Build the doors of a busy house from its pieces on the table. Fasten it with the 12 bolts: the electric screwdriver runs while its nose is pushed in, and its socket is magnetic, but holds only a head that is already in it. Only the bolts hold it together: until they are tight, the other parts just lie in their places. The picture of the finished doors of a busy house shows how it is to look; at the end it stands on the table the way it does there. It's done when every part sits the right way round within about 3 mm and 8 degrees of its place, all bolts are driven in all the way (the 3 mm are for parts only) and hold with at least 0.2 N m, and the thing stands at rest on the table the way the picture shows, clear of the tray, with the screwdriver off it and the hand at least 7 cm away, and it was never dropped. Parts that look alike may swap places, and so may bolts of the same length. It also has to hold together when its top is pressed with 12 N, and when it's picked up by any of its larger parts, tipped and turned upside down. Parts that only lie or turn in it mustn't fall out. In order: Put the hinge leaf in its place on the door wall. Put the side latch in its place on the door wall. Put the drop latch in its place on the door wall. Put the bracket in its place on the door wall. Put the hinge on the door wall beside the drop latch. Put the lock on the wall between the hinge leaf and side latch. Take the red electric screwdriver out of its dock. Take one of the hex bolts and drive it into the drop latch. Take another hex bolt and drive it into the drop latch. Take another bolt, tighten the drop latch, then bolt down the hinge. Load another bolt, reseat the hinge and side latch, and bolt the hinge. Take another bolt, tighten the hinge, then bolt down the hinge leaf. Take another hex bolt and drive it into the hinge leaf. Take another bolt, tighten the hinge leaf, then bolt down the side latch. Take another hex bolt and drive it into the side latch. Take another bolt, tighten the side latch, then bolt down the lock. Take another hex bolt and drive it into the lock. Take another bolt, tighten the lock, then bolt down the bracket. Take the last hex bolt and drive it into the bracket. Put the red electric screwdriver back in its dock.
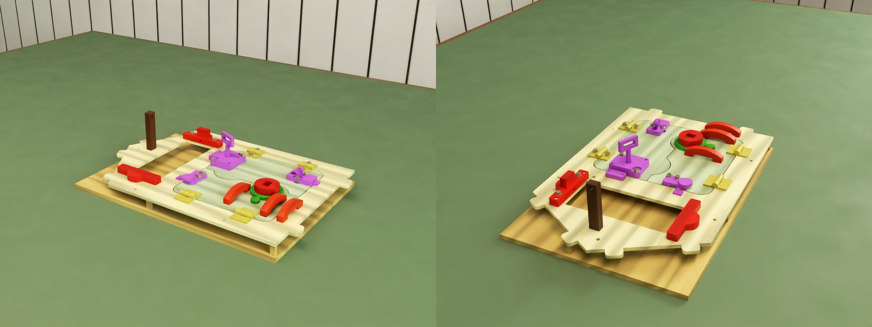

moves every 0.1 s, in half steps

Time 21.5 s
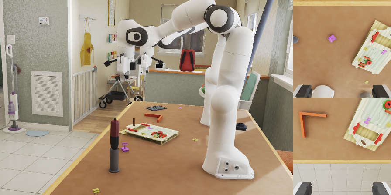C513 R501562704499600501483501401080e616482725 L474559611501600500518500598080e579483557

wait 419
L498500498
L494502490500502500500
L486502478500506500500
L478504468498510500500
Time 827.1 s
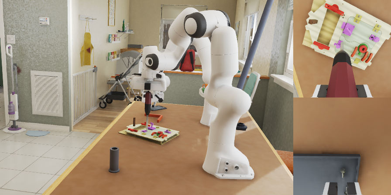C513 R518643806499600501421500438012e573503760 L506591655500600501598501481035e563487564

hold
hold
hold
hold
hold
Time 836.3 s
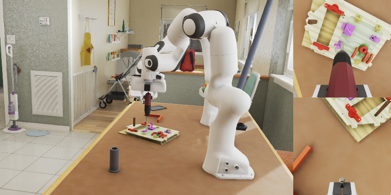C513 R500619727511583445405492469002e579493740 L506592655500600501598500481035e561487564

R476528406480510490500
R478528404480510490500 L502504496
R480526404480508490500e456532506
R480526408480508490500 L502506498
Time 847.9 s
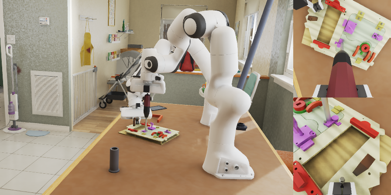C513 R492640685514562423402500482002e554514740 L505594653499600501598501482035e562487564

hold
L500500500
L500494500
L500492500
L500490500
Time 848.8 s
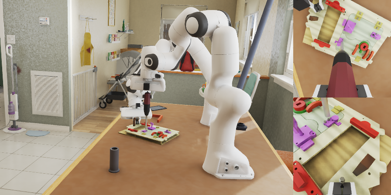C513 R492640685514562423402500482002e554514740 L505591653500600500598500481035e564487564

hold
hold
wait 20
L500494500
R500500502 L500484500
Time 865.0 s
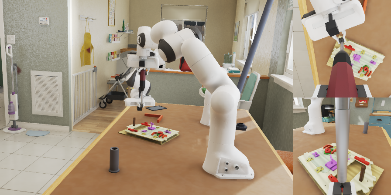C513 R497616702518510402402500482002e560515760 L497564702500600500598500481035e538510590

L502504498
L502502498
L502504500
L500504500
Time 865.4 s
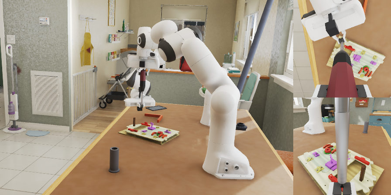C513 R498616702518510402402500482002e560515760 L497565702500600501598500481035e538510589

L500506498
L500508498
L498508498
L498508500
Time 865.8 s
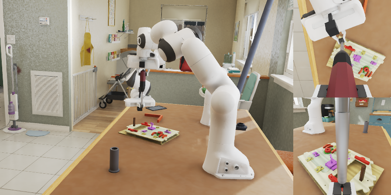C513 R498616702518510402402500482001e560515760 L497566702500600501598500481035e538510589

hold
L502506498
hold
L502506500
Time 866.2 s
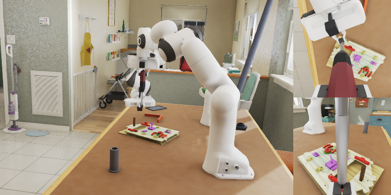C513 R498616702518510402402500482002e560515760 L497566702500600501598500481035e538510589

L502504502500500500500
hold
L500500502
L500498500
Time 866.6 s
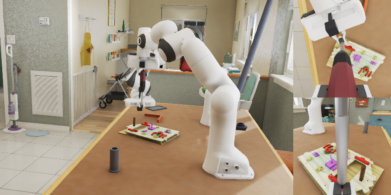C513 R497616702518510402402500482001e560515760 L497565702500600501598500482035e538510589

L500496500
L500494500
hold
hold
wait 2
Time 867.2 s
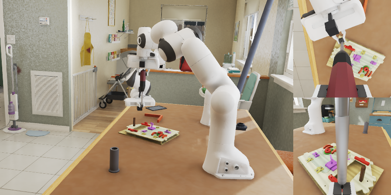C513 R497616702518510402402500481001e560515760 L497565702500600501598500481035e538510589

hold
hold
hold
hold
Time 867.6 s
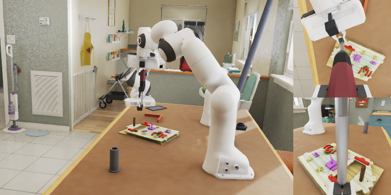C513 R497616702518510402402500481001e560515760 L497565702500600501598500481035e538510589

hold
hold
hold
hold
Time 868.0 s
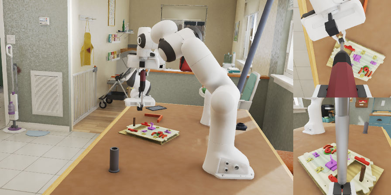C513 R497616702518510402402500481001e560515760 L497565702500600501598500481035e538510589

R500502500500500500514
R500502500500500500510
L500494500
hold
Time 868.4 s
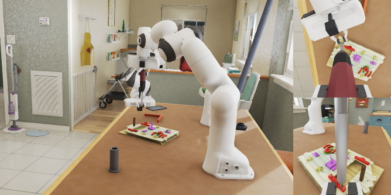C513 R498616703518510402402500481015e560515760 L497565702500600501598500481035e538510589

hold
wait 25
R500500506 L502496494e496498492
R498502524 L504490478
R496506544500500502500 L500488460
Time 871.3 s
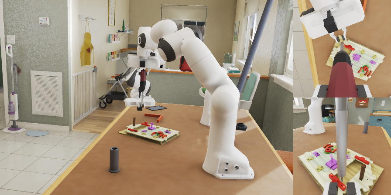C513 R497616705518510402402500481012e560516761 L498564700500600501598500482035e538508587

R498508560502500506500 L488496444
R502510562504498518500 L470512430
R504510554508496540500 L454520420
R506510544510492556500 L454524416
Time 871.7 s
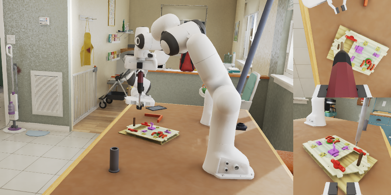C513 R497618717518516403403485480012e562516764 L492566686500600501598501481035e540502576

R506510546514490560500 L476532414e516470444
R508510550514488560500 L510538422
R510508552514484560500 L550536440
R510510554516482558500 L572532460
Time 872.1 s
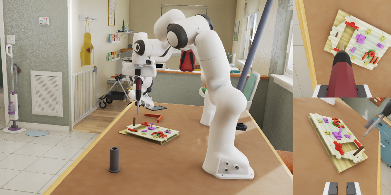C513 R499621728515533407422446468012e566511765 L493574670500600502598500482035e547494566

R508508554516480558500 L570528474
R508508556516478556500 L556526480
R508510556516474556500 L544522486
R508510556516472554500 L532520490
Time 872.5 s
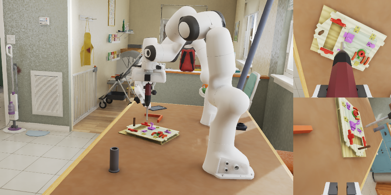C513 R500622738513547413453425453012e571507764 L506580666500600501598501481035e558489565

R508508556516470552500 L518520494
R508508556516468552500 L510520498
R508508558518468550500 L502516500
R508510558518466548500 L500508502
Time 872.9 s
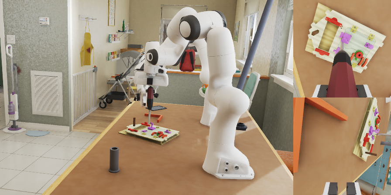C513 R502625752509563423504423437012e575504765 L509585665500600501598500482035e558489565

R508510556518462548500e520490506 L498502500
R508510554518460546500
R508508556520460544500
R508508556520458542500
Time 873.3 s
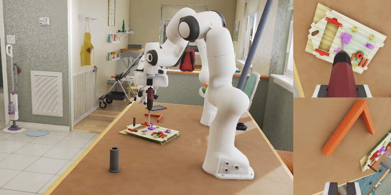C513 R503626763506574433544438435012e579502766 L509586665500600501598500481035e558489565

R508508556520456540500
R508508556520456538500
R510508556520454536500
R512508556522452534500
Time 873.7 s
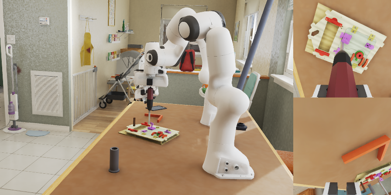C513 R505628777502585448583470453012e582501766 L509586665500600501598500481035e558489565

R510510558522452532500
R510510560524450528500
R512510558524448526500
R510508556524448526500
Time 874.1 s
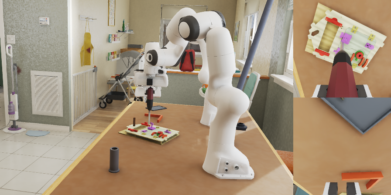C513 R507630788499592462598493481012e584500768 L509586665500600501598500481035e558489565

R510510556524448522500
R508510552526448520500
R506510548526446518500
R506508542526448516500
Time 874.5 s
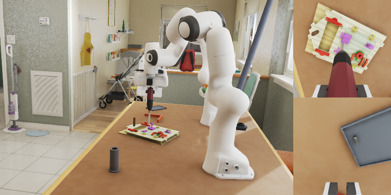C513 R510632801495598480595511528012e586501770 L509586665500600501598500481035e558489565

R506506534524452512500
R504506532520462508500
R504510530512478504500
R506516526506490502500
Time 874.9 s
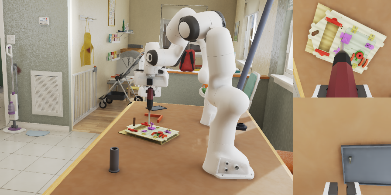C513 R511634808492599492582511556012e586502771 L509586665500600501598500481035e558489565

R504520518
R502522510
R500522504
R498514500
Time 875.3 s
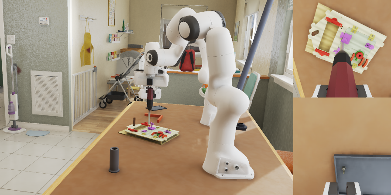C513 R511638810492599493581511557012e584505774 L509586665500600501598500481035e558489565

R498506498
hold
hold
R500500500
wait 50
R500504500 L500500500
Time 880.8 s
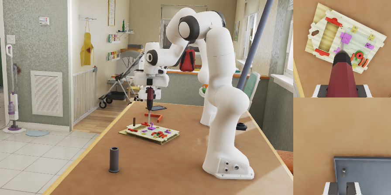C513 R511639810492599493581511557012e584505775 L509586665500600501598500481035e558489565

R500514500 L500504498
R500524500 L502508498
R500524500 L502508500
R502518500 L500504500
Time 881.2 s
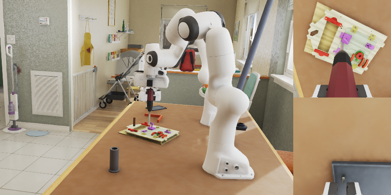C513 R511643810492599493581511557012e582508777 L509588664500600501598500481035e557489565

R502512500 L498502500
R502508500 L498502500
R500506500
R500504500 L500500500
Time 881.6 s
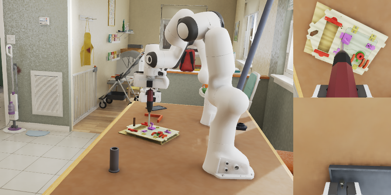C513 R512645810492599493582511557012e582509777 L509589664500600501598500481035e556490565

R498504500 L500502498
L500504498
hold
L500502500
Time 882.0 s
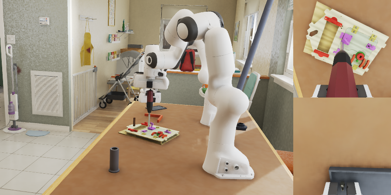C513 R511646810492599493581511557012e581509778 L509589664500600501598500481035e556490565

R500500500 L500504500
hold
R500502500
hold
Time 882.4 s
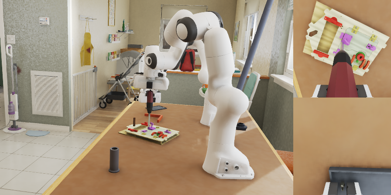C513 R511646810492599493581511557012e581509778 L509590664500600501598500482035e555490565

L502498500
R500500502 L502498498
hold
L500498500
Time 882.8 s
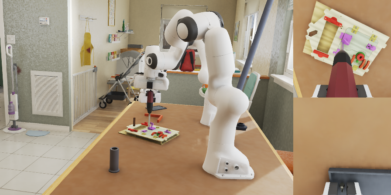C513 R511646810492599493581511557012e581510778 L509590664500600501598501481035e556490565

hold
R500500500500500500495
L500498502
hold
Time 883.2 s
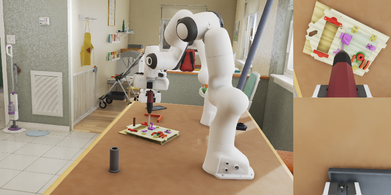C513 R511646811492599493581511557007e581510778 L509590664500600501598501482035e555490565

hold
R500500500500500500497
L500496500
L500494500
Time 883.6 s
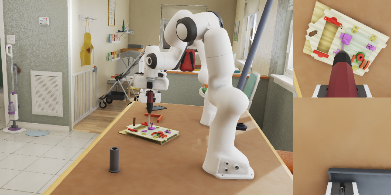C513 R511646811492599493581511557006e581510778 L509590664500600501598500481035e555490565

R500500500500500500505
hold
R504498504
R506498506
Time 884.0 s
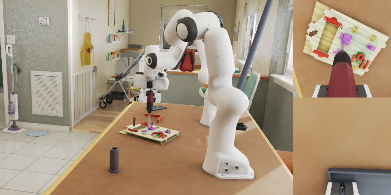C513 R512646811492599493581511557006e581509778 L509590664500600501598500481035e555490565

R508498506
R506500504500500500514
R504500504500500500506
hold
